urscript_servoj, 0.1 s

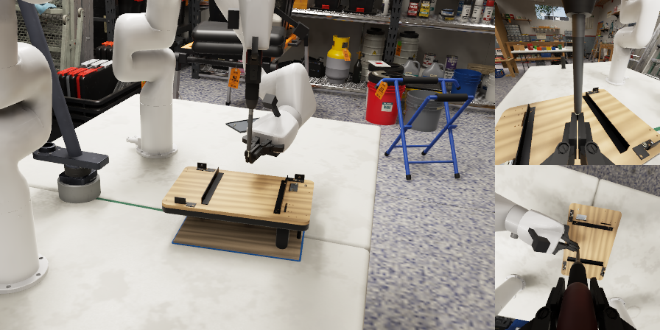R joints 2 6 46 90 -4 85 33, 420 22 360, 1 1 -100, 25 -97 -1, 34. L joints 50 27 -46 129 88 101 -150, 427 45 163, -25 -95 -19, -97 25 0, 2. Camera 670 -1010 610, -22 89 -40, 96 26 5
servoj([0.0292, 0.1121, 0.7989, 1.5710, -0.0780, 1.4761, 0.5756]) # right
rq_move(158) # right
servoj([0.8738, 0.4726, -0.8027, 2.2511, 1.5373, 1.7559, -2.6247]) # left
rq_move(250) # left

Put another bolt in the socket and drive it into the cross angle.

servoj([0.0286, 0.1134, 0.7987, 1.5702, -0.0760, 1.4769, 0.5743]) # right
rq_move(255) # right
servoj([0.8725, 0.4749, -0.8016, 2.2510, 1.5387, 1.7573, -2.6256]) # left
rq_move(254) # left
